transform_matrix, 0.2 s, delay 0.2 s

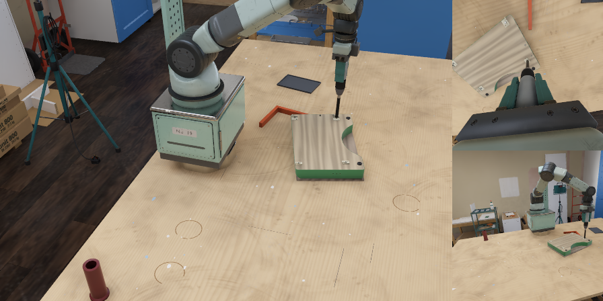R 376 262 969, -1 1 -100, 8 100 1, 32. Camera 557 -1236 1749, -30 76 -58, 94 34 -5
matrix: -0.997 0.076 -0.007 0.376 0.076 0.997 0.006 0.262 0.007 0.005 -1.000 0.969; gripper: 0.032

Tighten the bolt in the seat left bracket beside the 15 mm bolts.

matrix: -0.997 0.076 -0.006 0.377 0.076 0.997 0.006 0.261 0.007 0.005 -1.000 0.966; gripper: 0.023
